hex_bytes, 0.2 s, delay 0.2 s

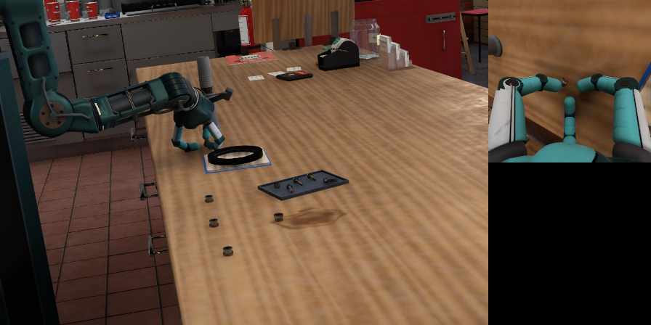R -141 428 1741, 12 88 46, -22 47 -85, 27, tips 0 -23 136, 19 11 136, -19 11 136. Base. Camera 1194, -3 27 96, 99 11 0

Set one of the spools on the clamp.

7FF7C77DA5997F57FFCFB800800800800800800800800800800800800
